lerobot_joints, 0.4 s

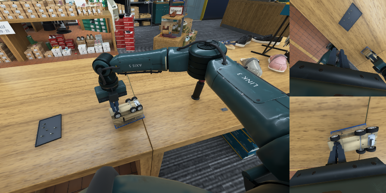R joints 93 9 -100 76 -85 81 56, 497 3 96, -1 0 -100, 18 -98 0, 4. L joints 105 62 -79 109 -74 110 87, 398 287 281, 0 0 -100, 58 -82 0, 12. Torso joints 320. Base. Head -16 42. Camera 109 -23 495, 71 -20 -67, -27 -96 0
{"right_j1.pos": 93.0, "right_j2.pos": 9.2, "right_j3.pos": -100.3, "right_j4.pos": 75.9, "right_j5.pos": -84.5, "right_j6.pos": 81.2, "right_j7.pos": 55.6, "right_grip.pos": 4, "left_j1.pos": 104.6, "left_j2.pos": 61.7, "left_j3.pos": -78.6, "left_j4.pos": 109.4, "left_j5.pos": -74.5, "left_j6.pos": 110.2, "left_j7.pos": 86.6, "left_grip.pos": 10, "t1.pos": 319.9, "forward.pos": 0.0, "left.pos": 0.0, "turn_left.pos": 0.0, "pan.pos": -15.8, "tilt.pos": 42.1}

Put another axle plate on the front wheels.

{"right_j1.pos": 93.0, "right_j2.pos": 9.0, "right_j3.pos": -100.3, "right_j4.pos": 76.3, "right_j5.pos": -84.6, "right_j6.pos": 81.0, "right_j7.pos": 56.2, "right_grip.pos": 0, "left_j1.pos": 104.6, "left_j2.pos": 61.7, "left_j3.pos": -78.6, "left_j4.pos": 109.3, "left_j5.pos": -74.5, "left_j6.pos": 110.2, "left_j7.pos": 86.6, "left_grip.pos": 10, "t1.pos": 319.8, "forward.pos": 0.0, "left.pos": -0.2, "turn_left.pos": 0.0, "pan.pos": -15.7, "tilt.pos": 42.0}
